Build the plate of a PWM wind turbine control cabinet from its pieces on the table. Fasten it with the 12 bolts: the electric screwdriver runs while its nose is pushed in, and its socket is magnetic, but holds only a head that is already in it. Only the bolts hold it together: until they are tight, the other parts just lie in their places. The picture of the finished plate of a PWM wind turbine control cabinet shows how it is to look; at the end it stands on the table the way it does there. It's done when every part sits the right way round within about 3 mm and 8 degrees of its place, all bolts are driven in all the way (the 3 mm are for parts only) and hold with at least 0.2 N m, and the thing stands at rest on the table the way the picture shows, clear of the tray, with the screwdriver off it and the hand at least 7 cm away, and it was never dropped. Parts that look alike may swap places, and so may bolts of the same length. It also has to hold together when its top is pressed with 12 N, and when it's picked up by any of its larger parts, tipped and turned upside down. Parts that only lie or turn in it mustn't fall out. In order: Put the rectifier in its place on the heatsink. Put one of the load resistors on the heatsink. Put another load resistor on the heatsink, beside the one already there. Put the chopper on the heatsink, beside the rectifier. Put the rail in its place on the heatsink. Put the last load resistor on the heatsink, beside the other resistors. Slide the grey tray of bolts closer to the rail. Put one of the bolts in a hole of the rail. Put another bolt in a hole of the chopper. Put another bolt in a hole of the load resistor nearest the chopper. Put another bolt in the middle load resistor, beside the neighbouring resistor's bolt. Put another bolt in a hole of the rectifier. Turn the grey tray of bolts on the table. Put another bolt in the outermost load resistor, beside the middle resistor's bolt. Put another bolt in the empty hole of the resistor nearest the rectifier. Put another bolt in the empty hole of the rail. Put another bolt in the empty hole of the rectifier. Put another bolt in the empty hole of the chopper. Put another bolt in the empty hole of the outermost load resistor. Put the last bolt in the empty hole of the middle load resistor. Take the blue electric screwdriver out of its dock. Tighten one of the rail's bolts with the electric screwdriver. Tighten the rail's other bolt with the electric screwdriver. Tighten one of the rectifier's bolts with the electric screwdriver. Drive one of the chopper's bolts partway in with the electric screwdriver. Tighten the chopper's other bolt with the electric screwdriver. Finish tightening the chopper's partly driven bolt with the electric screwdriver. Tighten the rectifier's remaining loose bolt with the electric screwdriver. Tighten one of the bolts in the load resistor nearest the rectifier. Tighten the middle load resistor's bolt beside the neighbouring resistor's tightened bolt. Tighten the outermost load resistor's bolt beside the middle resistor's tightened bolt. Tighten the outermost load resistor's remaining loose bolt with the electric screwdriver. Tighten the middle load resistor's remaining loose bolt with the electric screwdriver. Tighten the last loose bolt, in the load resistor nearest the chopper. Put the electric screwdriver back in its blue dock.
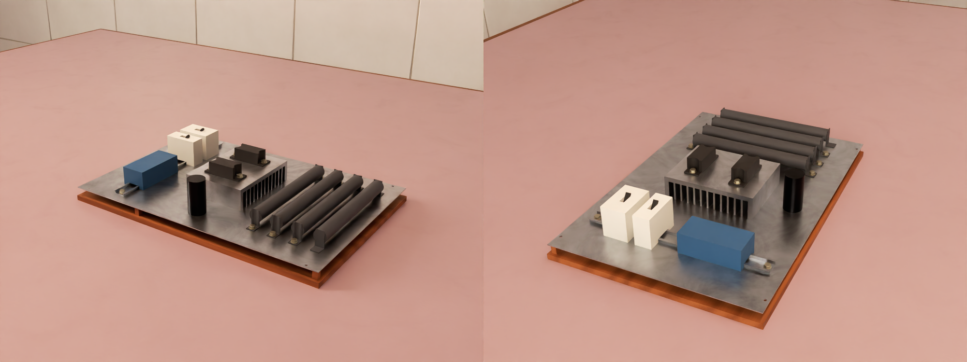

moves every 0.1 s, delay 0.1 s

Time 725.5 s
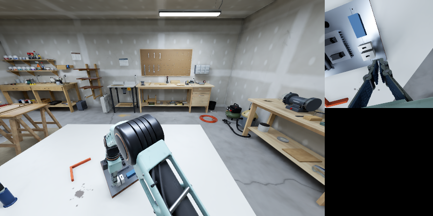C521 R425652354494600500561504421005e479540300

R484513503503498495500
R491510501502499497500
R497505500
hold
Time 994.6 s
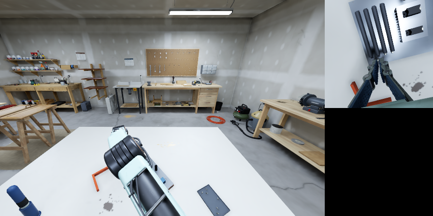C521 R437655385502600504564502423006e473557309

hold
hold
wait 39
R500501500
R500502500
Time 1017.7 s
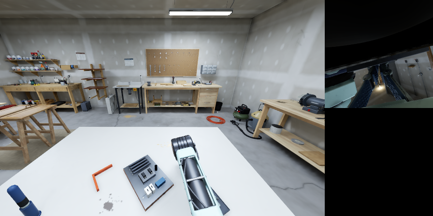C521 R570669339552530420584499555007e521578342

R500501500
hold
hold
hold
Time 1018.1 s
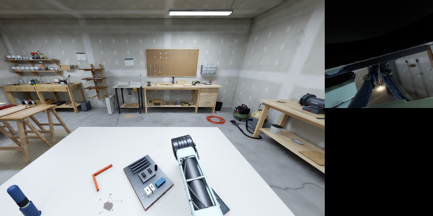C521 R570669338552531420584499554006e521578342

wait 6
R500500500
R500498500
R500496501
R499493501
R498490501500500501500
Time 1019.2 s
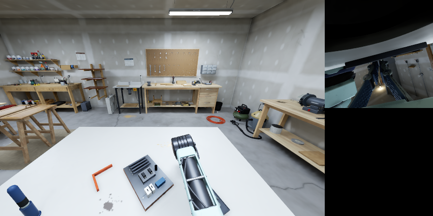C521 R570668339552531420584499554006e521577342

R496486503500499503500
R491480506500498506500
R486476510500497509500
R481474514501497512500
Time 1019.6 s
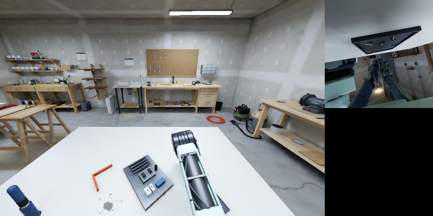C521 R567661341552535422582505557006e521570340

R477474517501496514500
R475480519501495516500
R474487520501494517500
R474493519502493516500
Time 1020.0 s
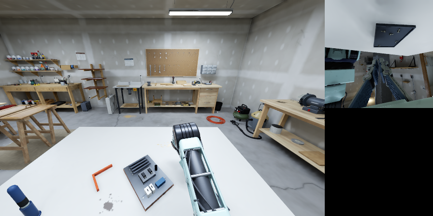C521 R556651348548548426575522563006e521558336

R473496520502493516500
R472498520502492516500
R472499520503492516500
R473499520504491516500
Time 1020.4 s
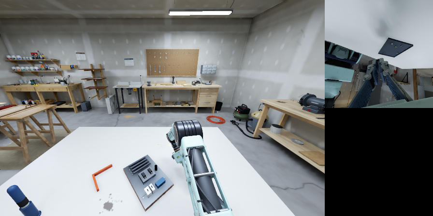C521 R544649357543561433560537572006e521553333

R474499520504490516500
R473500520504490515500
R472500520504490515500
R472500520504489515500
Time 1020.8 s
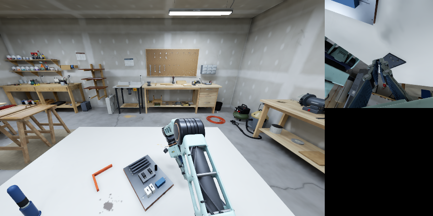C521 R532649365537573443538544581006e522550332

R473500520504489514500
R473501520505489513500
R472501520505488513500
R472501520505488513500
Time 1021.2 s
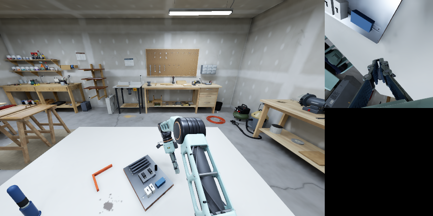C521 R520649374529584453514544588006e522549331

R473501520506488513500
R473501520506487513500
R472501520506487512500
R472502520507487511500
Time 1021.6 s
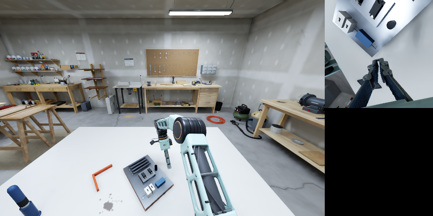C521 R507649383520591465488538592006e522549331

R473502519507487510500
R473501519508486510500
R473501519508486510500
R473502519508486509500
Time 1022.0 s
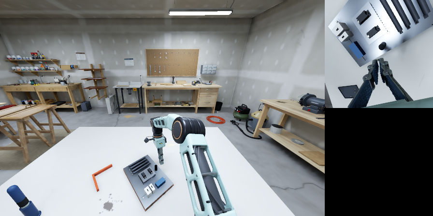C521 R495650391512597478463524590006e521549331

R474504519508487508500
R474508519508487508500
R477512518508488507500
R482514515506491505500
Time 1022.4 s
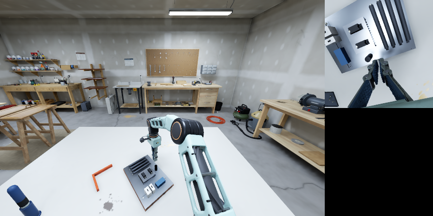C521 R482653400502600492442507581006e520552333

R487513510505494504500
R493511506503496503500
R498507502
R499503501
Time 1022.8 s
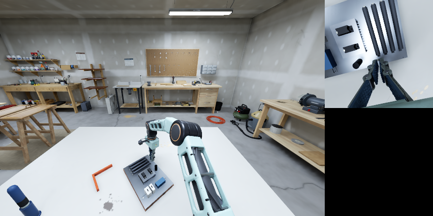C521 R479658403498600497437501577006e520554334

hold
hold
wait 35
R500501500
R500503500
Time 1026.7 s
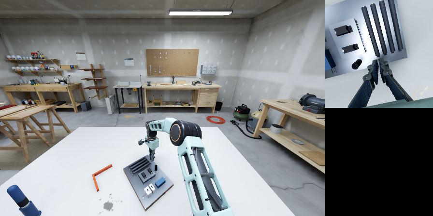C521 R478658404498600497437501577006e520555334

R499505499
R498507499
R498508499
R499508500
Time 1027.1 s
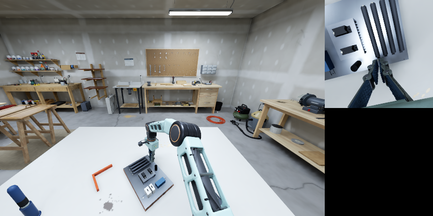C521 R478661403498600497437501577006e519555334

R499506500
R499504500
hold
hold
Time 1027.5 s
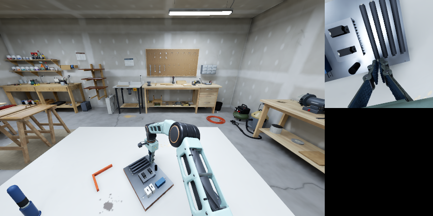C521 R477663403498600497437501577006e519557335

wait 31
R500501500
R499501501499500499500
R499501501
R500502500
hold
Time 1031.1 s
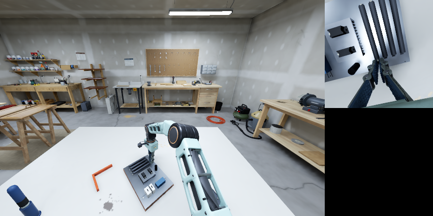C521 R477663403499600496437503577006e518558335

hold
R500501500
hold
R500501500
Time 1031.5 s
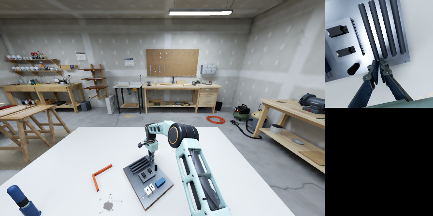C521 R477664403499600496437503577006e518558336

R500501500
R500502500
hold
R500501500
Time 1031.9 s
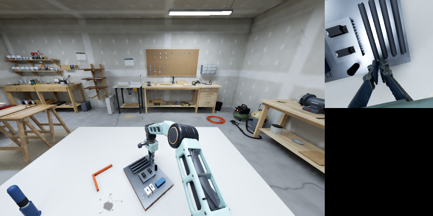C521 R477664403499600496437503577006e518559336

R500501500
hold
R500501500
R500501500
R500502500
hold
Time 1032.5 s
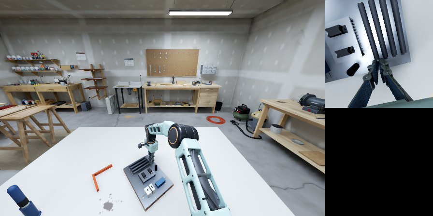C521 R477665403499600496437502577006e518559336

R500500500
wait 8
R501501500
R501502500
R500503500500500499500
R499502501
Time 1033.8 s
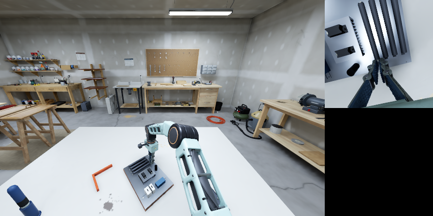C521 R477665403499600496437503577006e518559336

hold
R499502499
R500502499
R501502499
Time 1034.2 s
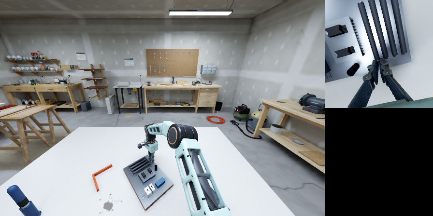C521 R477665403500600496437503577006e518559336

R501502500
R501502501
R500502501
R499502501
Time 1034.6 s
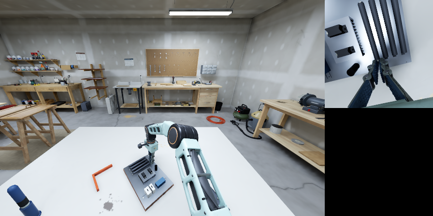C521 R477665403499600496437503577006e518559336

hold
R500502500
hold
hold
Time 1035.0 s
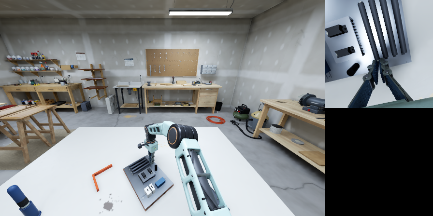C521 R477665403500600496437503577006e518559336

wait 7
R500501500500500500514
R500501500500500500503
R500501500500500500506
hold
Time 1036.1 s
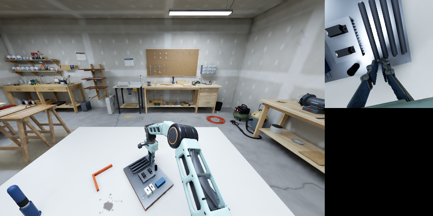C521 R477665403500600496437503577009e518559336

hold
hold
hold
hold
hold
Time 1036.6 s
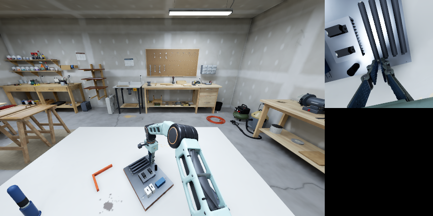C521 R477665403500600496437503577013e518559336

hold
hold
hold
hold
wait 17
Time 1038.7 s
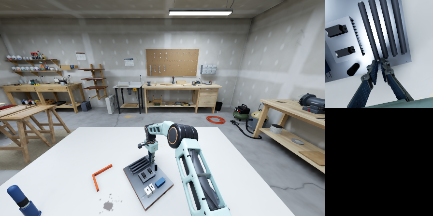C521 R477665403500600496437503577013e518559336

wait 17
R500500501
R501497501
R501493501
R502489500
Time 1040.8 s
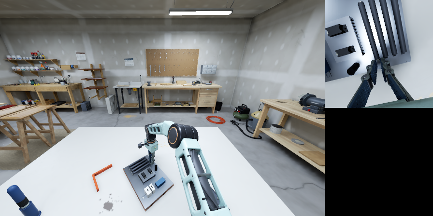C521 R478664403500600496437503577013e518559336

R503486499500500499515
R507483496500501498500
R511480492499503496500
R517479487499505493500
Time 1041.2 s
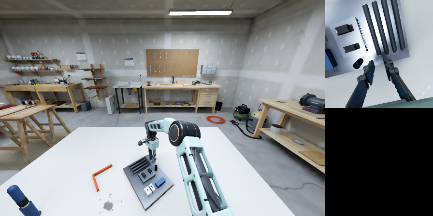C521 R480657402502600496438504578028e519555334

R523481481499506490500
R528485475499508487500
R532489473499509486500
R533493472499509485500
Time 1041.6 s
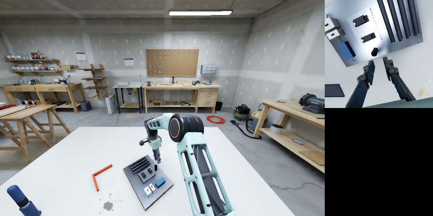C521 R491650393517598494448514584028e518544328

R535496471499509484500
R533498472499509485500
R533499472500509485500
R534499471501509484500
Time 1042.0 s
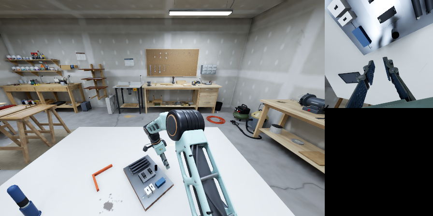C521 R506648381537592490465524590028e515537321

R535499470502509483500
R535500470502509484500
R534500471502508484500
R534501471503507484500
